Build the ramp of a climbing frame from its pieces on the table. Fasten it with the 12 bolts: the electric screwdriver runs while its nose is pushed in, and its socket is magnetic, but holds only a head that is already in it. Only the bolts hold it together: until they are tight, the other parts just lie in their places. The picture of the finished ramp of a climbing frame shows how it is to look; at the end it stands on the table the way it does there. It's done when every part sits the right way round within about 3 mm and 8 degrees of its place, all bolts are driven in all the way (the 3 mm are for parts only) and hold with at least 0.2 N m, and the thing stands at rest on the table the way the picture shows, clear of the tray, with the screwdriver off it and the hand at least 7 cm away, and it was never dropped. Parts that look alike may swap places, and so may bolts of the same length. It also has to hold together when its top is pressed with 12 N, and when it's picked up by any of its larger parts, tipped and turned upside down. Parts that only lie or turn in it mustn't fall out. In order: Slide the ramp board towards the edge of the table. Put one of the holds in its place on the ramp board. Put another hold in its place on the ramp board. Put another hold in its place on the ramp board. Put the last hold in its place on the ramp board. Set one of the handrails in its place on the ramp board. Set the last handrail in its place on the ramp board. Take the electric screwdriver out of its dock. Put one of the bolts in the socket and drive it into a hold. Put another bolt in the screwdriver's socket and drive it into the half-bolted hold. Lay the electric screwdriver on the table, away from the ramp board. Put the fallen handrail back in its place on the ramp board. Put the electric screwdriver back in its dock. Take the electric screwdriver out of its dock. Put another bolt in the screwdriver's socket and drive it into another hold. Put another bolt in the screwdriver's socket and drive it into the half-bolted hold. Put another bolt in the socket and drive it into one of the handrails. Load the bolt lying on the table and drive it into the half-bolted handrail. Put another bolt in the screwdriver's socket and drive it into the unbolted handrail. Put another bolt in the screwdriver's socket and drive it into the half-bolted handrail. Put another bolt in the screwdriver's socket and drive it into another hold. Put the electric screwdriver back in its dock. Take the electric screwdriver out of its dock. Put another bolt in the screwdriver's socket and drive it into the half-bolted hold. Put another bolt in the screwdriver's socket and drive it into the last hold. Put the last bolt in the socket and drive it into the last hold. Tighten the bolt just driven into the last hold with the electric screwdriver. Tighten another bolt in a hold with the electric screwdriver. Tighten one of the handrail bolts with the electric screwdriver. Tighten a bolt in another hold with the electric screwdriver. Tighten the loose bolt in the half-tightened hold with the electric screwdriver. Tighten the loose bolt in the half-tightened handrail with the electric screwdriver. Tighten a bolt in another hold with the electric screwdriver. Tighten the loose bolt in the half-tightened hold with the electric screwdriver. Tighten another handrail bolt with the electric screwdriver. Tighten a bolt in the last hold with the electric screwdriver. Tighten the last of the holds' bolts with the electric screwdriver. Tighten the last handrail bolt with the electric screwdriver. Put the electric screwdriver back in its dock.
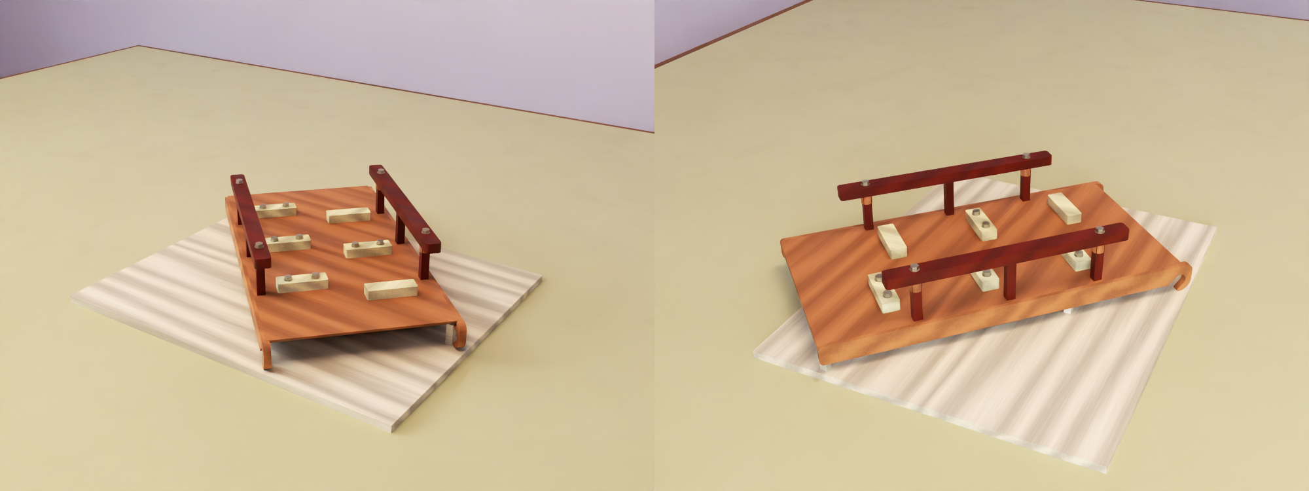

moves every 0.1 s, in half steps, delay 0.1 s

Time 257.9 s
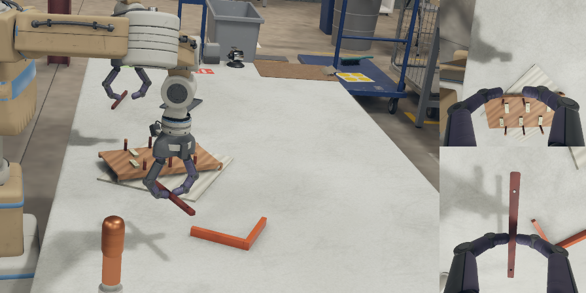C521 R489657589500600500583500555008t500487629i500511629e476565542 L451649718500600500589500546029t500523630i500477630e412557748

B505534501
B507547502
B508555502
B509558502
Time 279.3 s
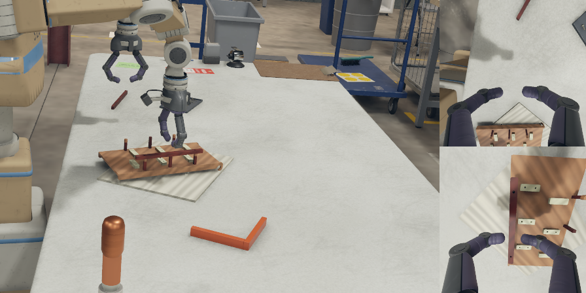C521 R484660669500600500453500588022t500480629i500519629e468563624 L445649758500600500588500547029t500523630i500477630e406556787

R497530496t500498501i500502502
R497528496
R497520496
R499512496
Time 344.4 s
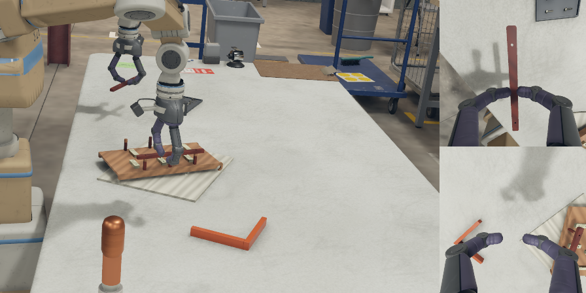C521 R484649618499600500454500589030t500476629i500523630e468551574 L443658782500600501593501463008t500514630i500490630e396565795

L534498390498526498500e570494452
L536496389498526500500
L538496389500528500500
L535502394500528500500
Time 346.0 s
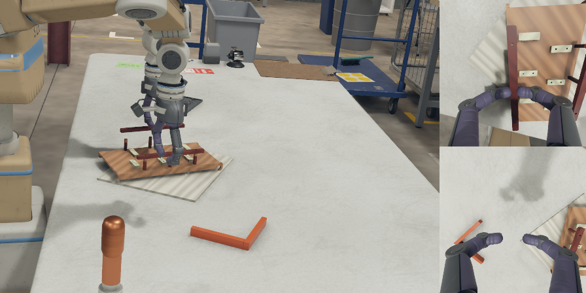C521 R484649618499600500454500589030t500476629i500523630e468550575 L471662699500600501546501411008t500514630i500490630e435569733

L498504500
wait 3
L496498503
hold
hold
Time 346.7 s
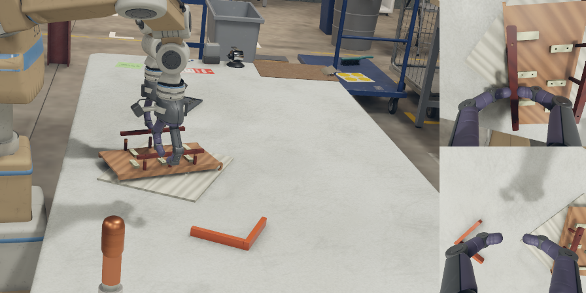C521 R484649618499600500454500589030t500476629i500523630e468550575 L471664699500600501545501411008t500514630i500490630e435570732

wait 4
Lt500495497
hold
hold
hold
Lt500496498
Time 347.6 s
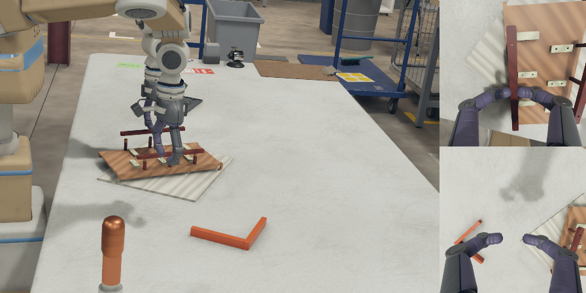C521 R484649618499600500454500589030t500476629i500523630e468550575 L471664699500600501545501411007t500514630i500490630e435570732

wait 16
L494500501
L492502501
L490506502500498500500
L490512500
L490512500500498500500
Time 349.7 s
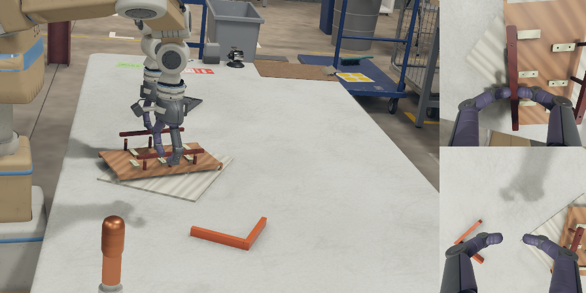C521 R484649618499600500454500589030t500476629i500523630e468550575 L470665699500600501546501411007t500514630i500490630e435571733

L492508501
hold
hold
hold
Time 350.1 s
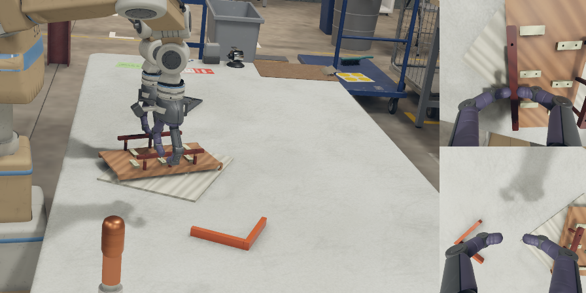C521 R484649618499600500454500589030t500476629i500523630e468550575 L469667699500600501547501412007t500514630i500490630e435572733

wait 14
Li500508495
hold
hold
hold
hold
hold
hold
hold
hold
hold
hold
Lt500497499i500505497
Lt500499500i500501500
Lt500502500i500499500
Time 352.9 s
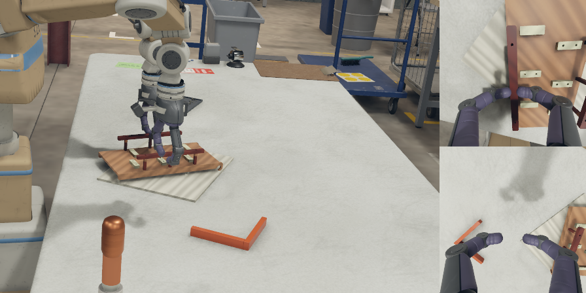C521 R484649618499600500454500589030t500476629i500523630e468550575 L469667699500600501547501412008t500514630i500490630e435572733

Lt500504500i500497500
hold
hold
Lt500499500i500497500
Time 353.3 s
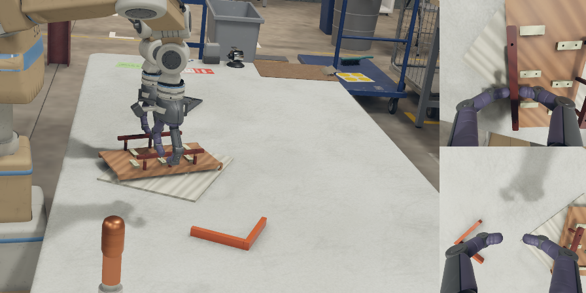C521 R484649618499600500454500589030t500476629i500523630e468550575 L469667699500600501547501412015t500518630i500487630e435572733

hold
Lt500501500i500495501
hold
hold
hold
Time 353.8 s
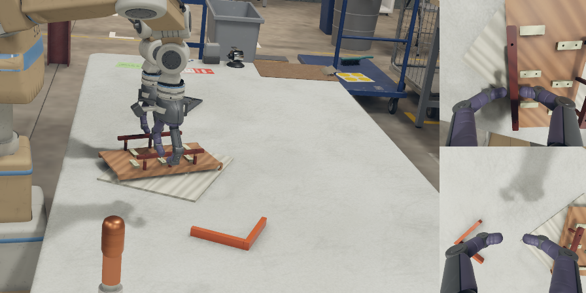C521 R484649618499600500454500589030t500476629i500523630e468550575 L469667699500600501547501412019t500518630i500483630e435572733

Lt500503500i500497500
hold
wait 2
Lt500501500i500498500
L496492501
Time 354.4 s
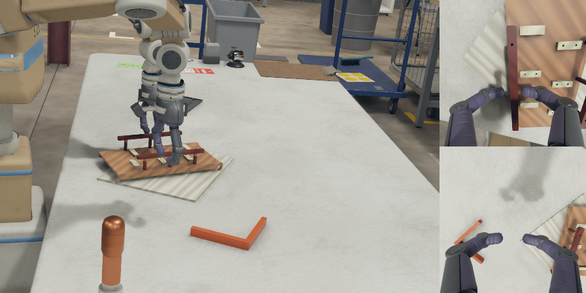C521 R484649618499600500454500589030t500476629i500523630e468550575 L469667699500600501547501412025t500521630i500479631e435572733

L496486501t500502500i500498500
L498476502
L498470502
L496468501
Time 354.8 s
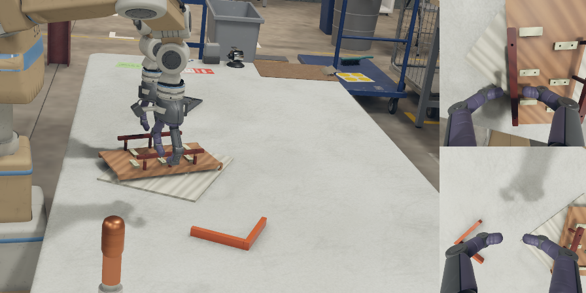C521 R484649618499600500454500589030t500476629i500523630e468550575 L469665699500600501547501412029t500523630i500477631e435571734

L496470501
L496476503
L496484503
hold
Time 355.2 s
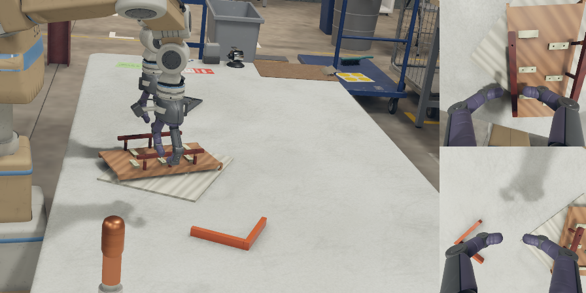C521 R484649618499600500454500589030t500476629i500523630e468550575 L469659699500600501547501412030t500523630i500477631e435567735

hold
hold
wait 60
B500500498
B500501490
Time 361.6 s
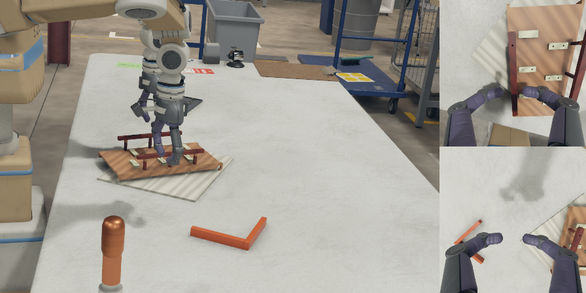C521 R484649618499600500454500589030t500476629i500523630e468550575 L469659699500600501547501412030t500523630i500477631e435567735

B500502477
B500503463
B500504449
B501504438
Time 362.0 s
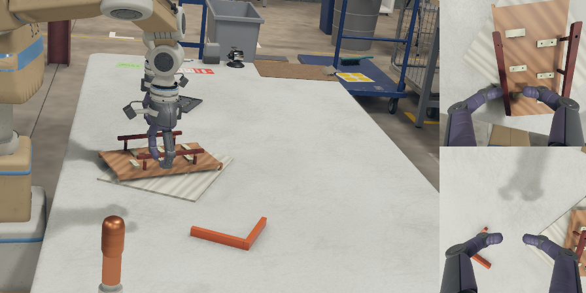C521 R480649610499600500461500592030t500476629i500523630e462550570 L471659692500600501540501408030t500523630i500477631e439567732

B501505429
B500506424
B500506423
B501505424
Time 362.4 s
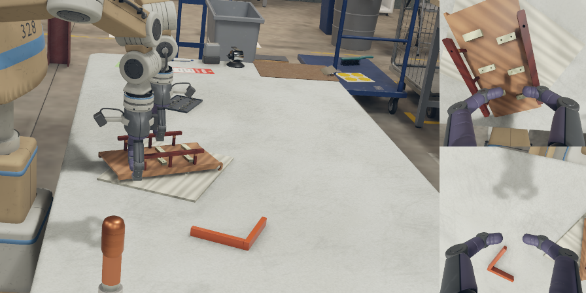C521 R467649592499600500480500598030t500476629i500523630e443550557 L475659674500600501520501402030t500523630i500477631e451567720

B501505429
B500505437
B500504448
B500503460
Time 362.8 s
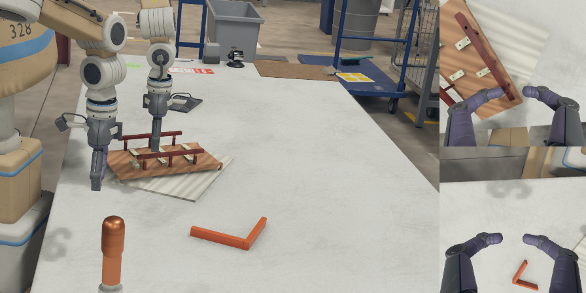C521 R452649578499600500500500600030t500476629i500523630e420550548 L475659657500600501501501400030t500523630i500477631e461567706

B500501476
hold
hold
hold
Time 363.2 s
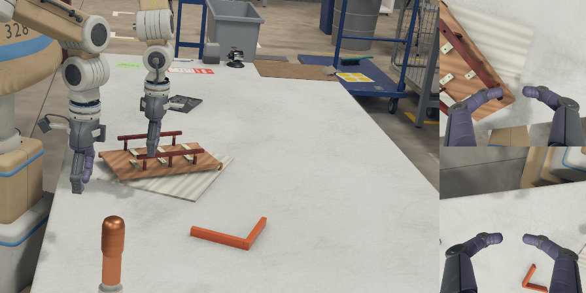C521 R446649574499600500506500600030t500476629i500523630e411550545 L475659651501600501495501400030t500523630i500477631e464567699

hold
hold
hold
hold
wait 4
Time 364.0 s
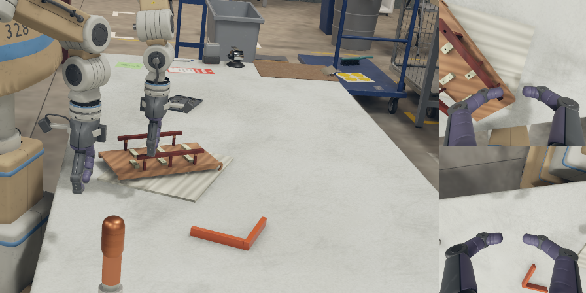C521 R446649574499600500505500600030t500476629i500523630e411550545 L475659652500600501495501400030t500523630i500477631e464567700

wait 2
Rt500499502i500501502
Rt500491510i500511510
Rt500476516i500529516
Rt500462515i500542514
Rt500462507i500538506
hold
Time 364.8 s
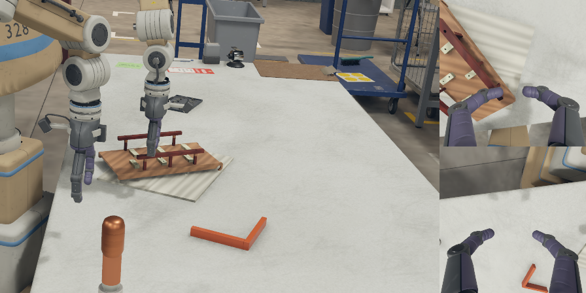C521 R446649574499600500505500600067t500459643i500542644e411550545 L475659652500600501495501400030t500523630i500477631e464567700

Rt500487498i500509499
Ri500503499
Rt500498499
hold
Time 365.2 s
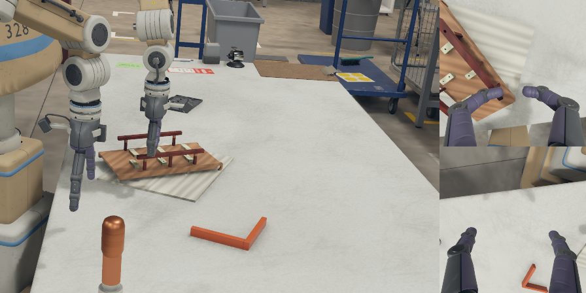C521 R446649574499600500505500600126t500426647i500574647e411550545 L475659652500600501495501400030t500523630i500477631e464567700

hold
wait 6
Rt500510500i500489500
R500496498t500512500i500488500 L499496506
R500490488500502498500t500511500i500489500 L499494518
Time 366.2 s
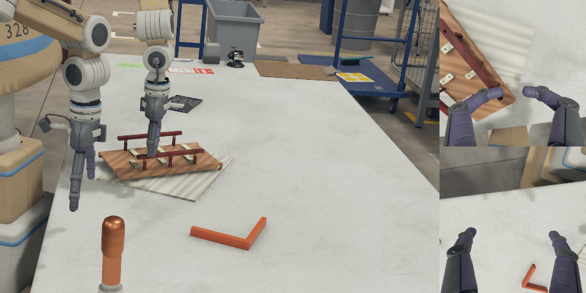C521 R446649574499600500505500600126t500428647i500571647e411550545 L475659652500600501495501400030t500523630i500477631e464567700

R505480471499504494500t500508500i500489500 L503492536
R507470450496506491500t500506500i500489500e466502470 L505490556
R511460429495508487500t500505500i500489500 L507486578
R512456414495508485500t500505500i500489500 L509484592
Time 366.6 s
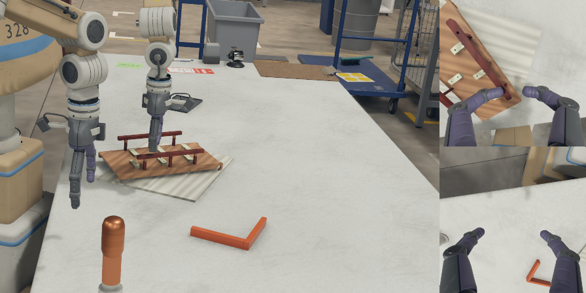C521 R448646568503600499508500600097t500442647i500556647e407550542 L476658658501600501495501400030t500523630i500477631e467565706

R513452408495510485500t500506500i500496500 L511486600
R515448406495510483500t500507500i500495500 L513486601
R514448404495510483500t500508500 L511484602
R516448401495510483500t500498500i500496500 L509482600
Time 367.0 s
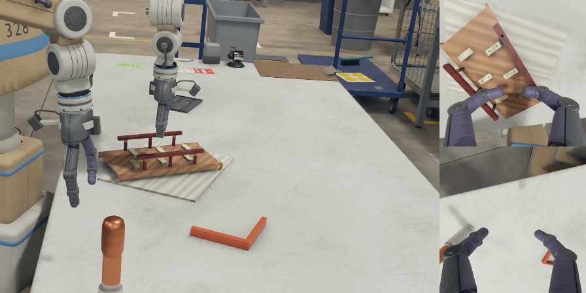C521 R451637549514599496514502599081t500449647i500547647e394549534 L478655677501600500495500400030t500523630i500477631e471562725

R516448403495510483500t500501500i500490500 L510480598
R516446401494512481500t500505500i500485499 L512482597
R514446404496512480500t500509499 L512484597
R513450406497510482500t500503499i500507500 L511486588
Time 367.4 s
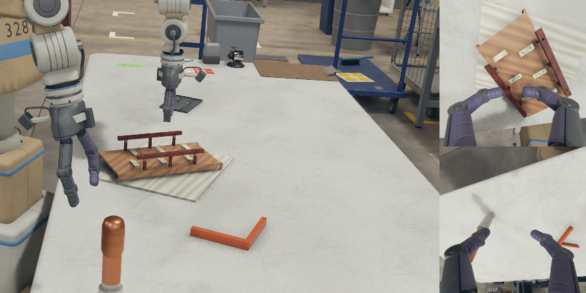C521 R455627528526596492522502598068t500453647i500537647e384549530 L481652697501600500495500400030t500523630i500477631e471560745

R513452408497508482500 L508488572
R512456414497508484500t500498500 L506490554
R510464433496508489500i500504500 L502492530
R508474454496506491500 L501496514
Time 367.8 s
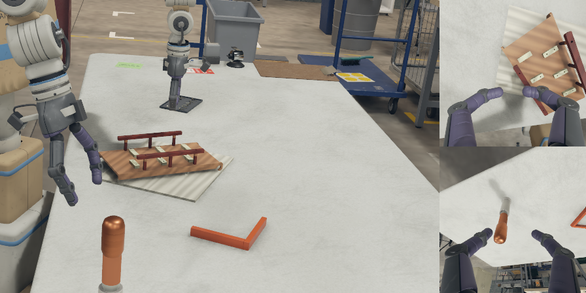C521 R457618511535593490527500596069t500456646i500542647e379549529 L483650711501600500495500400030t500523630i500477631e467558758

R504484477 L499498506
R502492491
hold
R499496504
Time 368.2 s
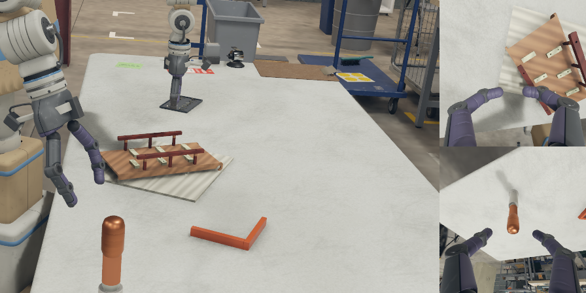C521 R459614502540591488530500595071t500456646i500543647e380549529 L484649713500600501495501400030t500523630i500477631e467558760

hold
hold
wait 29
Rt500503500i500498500
R500500502i500496500
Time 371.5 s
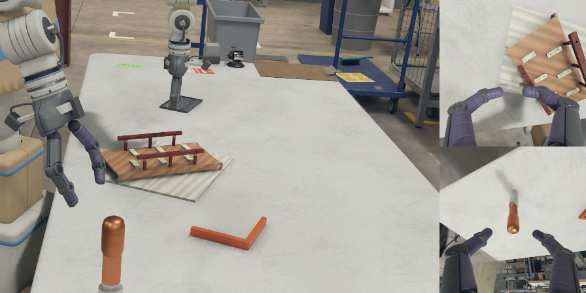C521 R459614502540591487530500595071t500456646i500543647e380549529 L484649713500600501495501400030t500523630i500477631e467558759

R502504502t500507500i500490499
R513516502t500509499i500486498
R522532500t500509499i500488498
R530546496t500509499i500490499
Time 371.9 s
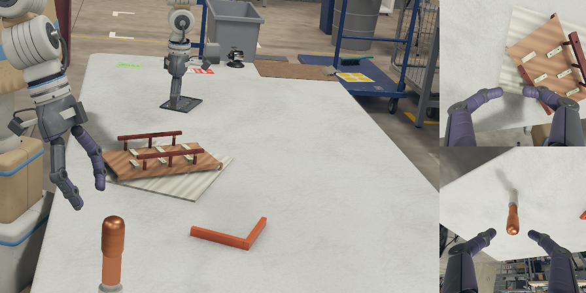C521 R461617502540591487530500595052t500464645i500532645e381549530 L483649713500600501495501400030t500523630i500477631e467558759

R529552494t500499501i500504502
R526550495i500507502
R522548496
R518544497
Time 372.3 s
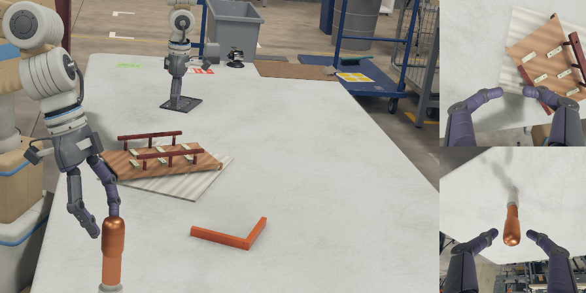C521 R467627500539591488530500595049t500466646i500532647e389554531 L484649713500600501495501400030t500523630i500477631e467558759

R516540497
R512528498
R506514501
R502502502
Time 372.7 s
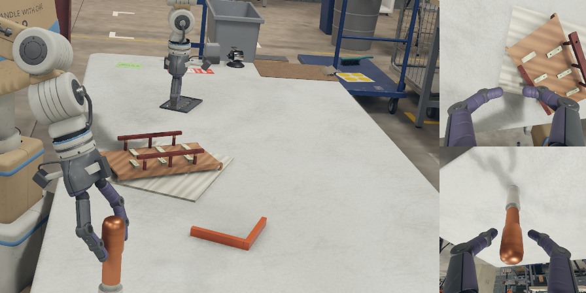C521 R470635499539591488530500595053t500465646i500535647e394558532 L484649713500600501495501400030t500523630i500477631e467558760

R498498502
hold
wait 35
Rt500503499i500496499
Rt500511498i500484497
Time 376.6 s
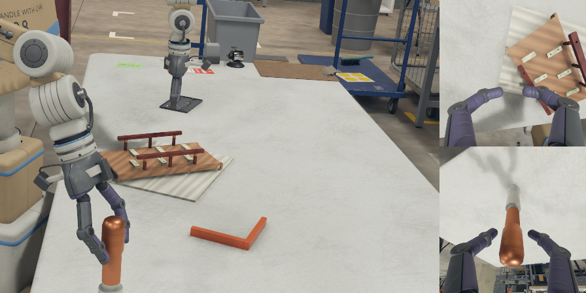C521 R471636499540591487530500595053t500465646i500535647e394559532 L484649713500600501495501400030t500523630i500477631e467558760

Rt500520495i500471492
Rt500525492i500466487
Rt500516496i500479493
Rt500510498i500488497
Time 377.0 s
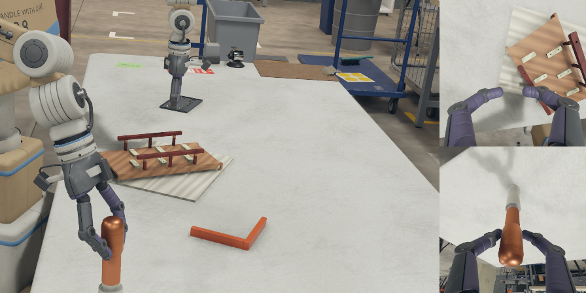C521 R471636499540591487530500595030t500475644i500522644e394559532 L484649713500600501495501400030t500523630i500477631e467558760

Rt500515496i500480494
Rt500521493i500471488
Rt500522492i500468486
Rt500523491i500467485
Rt500523491
hold
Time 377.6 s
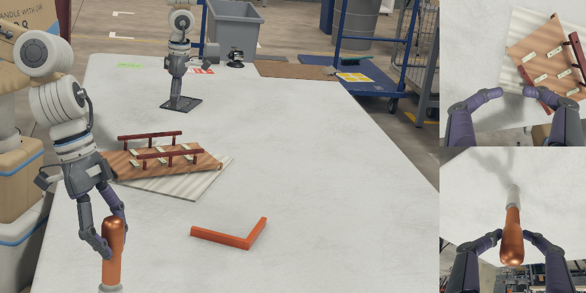C521 R471636499540591487531500595029t500477645i500522645e394559532 L484649713500600501495501400030t500523630i500477631e467558760

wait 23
Rt500522492i500468486
Rt500511497i500484495
Rt500499500i500500501
Rt500498500i500502500
Rt500497500i500503500
hold
Rt500500499i500501500
Rt500496500i500505500
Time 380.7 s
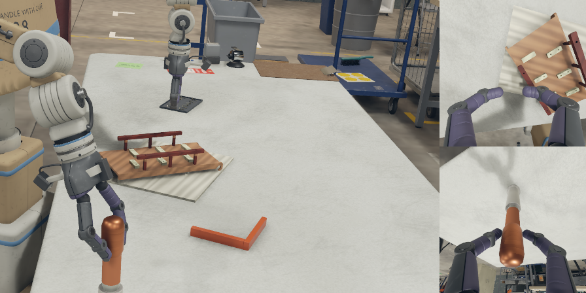C521 R471636499540591487530500595035t500473645i500525646e394559532 L484649713500600501495501400030t500523630i500477631e467558760

Rt500495501i500506501
hold
hold
R498496502500504500500t500499500
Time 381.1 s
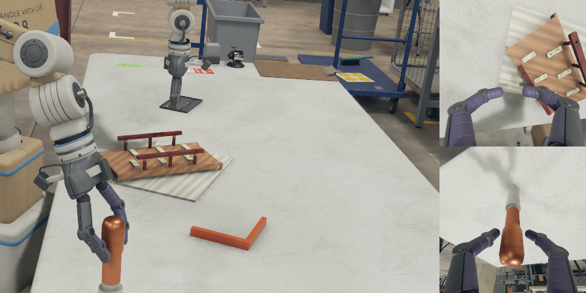C521 R471636499540591487530500595045t500469646i500530646e394559532 L484649713500600501495501400030t500523630i500477631e467558760

R498494502500508500500i500501500
R498494502500516500500
R499496504500524498500
R499496504500524500500
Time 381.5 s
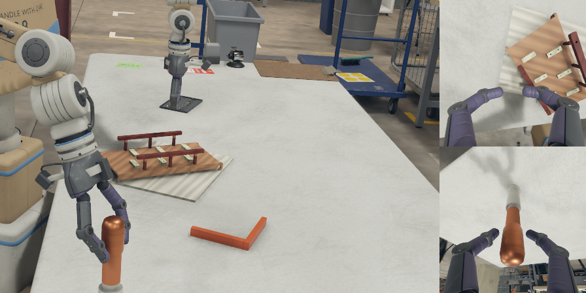C521 R471636499539591486534500594047t500468646i500531647e394559532 L484649713500600501495501400030t500523630i500477631e467558760

R499496504500518500500
R498496502500510500500
hold
hold
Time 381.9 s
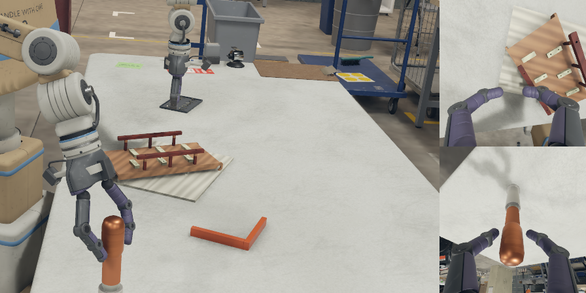C521 R471636499537591480548500588047t500468646i500532647e395559533 L484649713500600501495501400030t500523630i500477631e467558760

hold
hold
hold
hold
hold
hold
hold
hold
hold
hold
hold
hold
hold
hold
hold
hold
hold
hold
hold
hold
hold
hold
hold
hold
hold
hold
hold
hold
hold
hold
hold
hold
hold
hold
hold
hold
hold
hold
Rt500501500i500499500
R496496503
hold
hold
hold
R496496503
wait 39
Rt500502500i500497500
Rt500505499i500492498
Rt500511498i500484496
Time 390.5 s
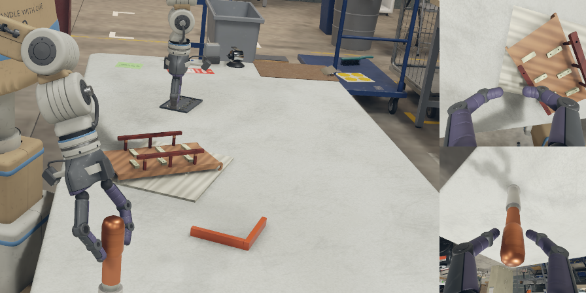C521 R471636499537591480548500588046t500469646i500531647e395559532 L484649713500600501495501400030t500523630i500477631e467558760

Rt500518495i500474492
Rt500516495i500477492
Rt500522492i500470487
hold
Rt500524491i500468486
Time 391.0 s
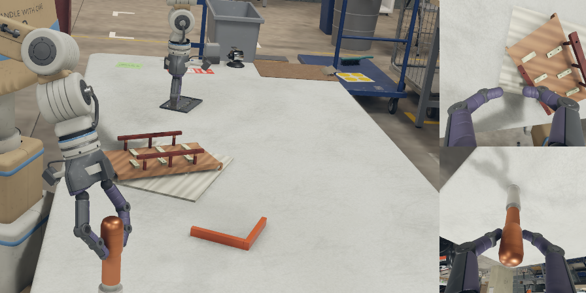C521 R471636499537591480548500588029t500476645i500522645e395559532 L484649713500600501495501400030t500523630i500477631e467558760

hold
hold
Ri500467485
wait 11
R497492505
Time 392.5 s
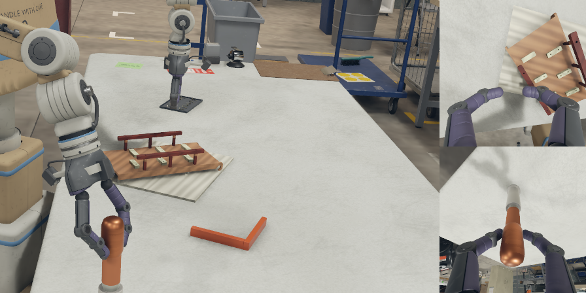C521 R471636499537591480548500588029t500477645i500522645e395559532 L484649713500600501495501400030t500523630i500477631e467558760

R497488505
R498470502
R498448502
R499426504
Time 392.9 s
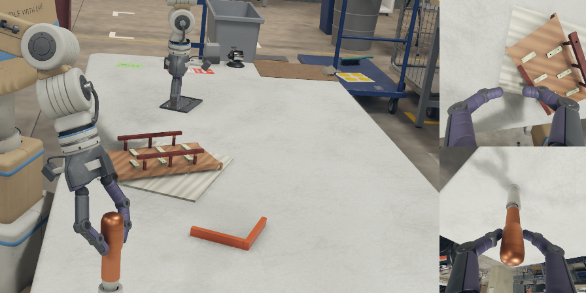C521 R471633499537591480548500588029t500477645i500522645e394558532 L484649713500600501495501400030t500523630i500477631e467558760

R499416504
R499412504i500466484
R499412504
R497418505
